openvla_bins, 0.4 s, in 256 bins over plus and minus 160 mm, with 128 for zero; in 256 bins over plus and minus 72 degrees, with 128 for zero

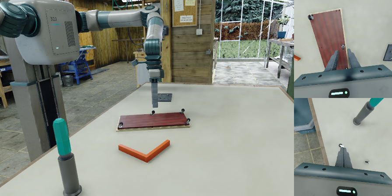R -379 217 452, 39 81 44, 73 3 -68, 0. L 37 25 981, 5 96 29, -3 -29 96, 38. Base. Camera 1156, -5 -95 -30

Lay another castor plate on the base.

158 101 186 144 153 144 0 127 115 117 118 125 131 75 128 128 128
